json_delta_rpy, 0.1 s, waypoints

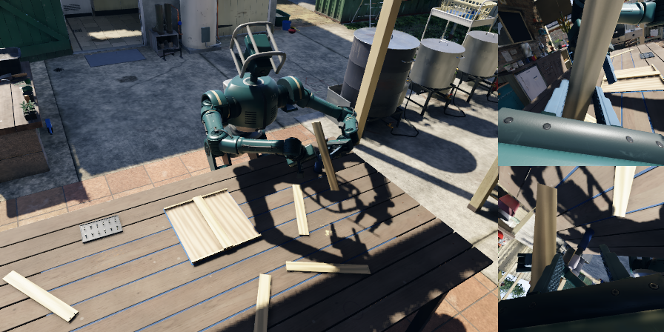R 522 -11 225, -25 67 -70, -42 -72 -54, 58. L 536 73 243, 35 -94 0, -81 -30 -50, 39. Base. Camera 1409 -844 1104, -67 42 -61, 49 87 6

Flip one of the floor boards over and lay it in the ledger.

{"right": {"position": {"x": -8.7, "y": 4.9, "z": 70.0}, "rotation": {"roll": 22.7, "pitch": 20.8, "yaw": -2.1}}, "left": {"position": {"x": 0.5, "y": -0.5, "z": 0.1}, "rotation": {"roll": 0.0, "pitch": 0.1, "yaw": -0.1}, "grip": 0.25}, "base": {"forward": -0.2, "left": -0.3, "turn_left": 0.0}}
